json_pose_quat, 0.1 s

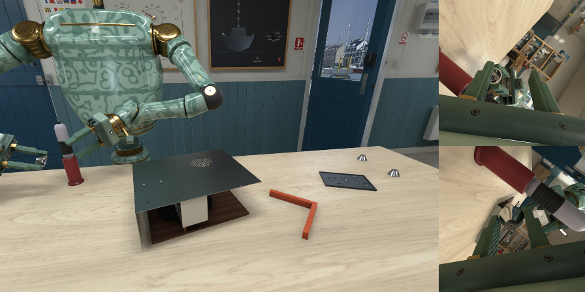R 365 -149 114, -19 91 -36, -75 10 65, 35. L 361 -44 144, 61 -70 -36, 49 -2 87, 52. Base. Camera 1002 308 364, -93 13 -35, 15 99 -1
{"right": {"position": [0.365, -0.149, 0.114], "rotation": [0.167, -0.395, 0.723, 0.541], "gripper": 0.035}, "left": {"position": [0.361, -0.044, 0.144], "rotation": [0.555, 0.708, 0.426, 0.100], "gripper": 0.052}, "base": [0.000, 0.000, 0.000]}

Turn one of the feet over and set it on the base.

{"right": {"position": [0.371, -0.131, 0.119], "rotation": [0.206, -0.399, 0.675, 0.586], "gripper": 0.033}}
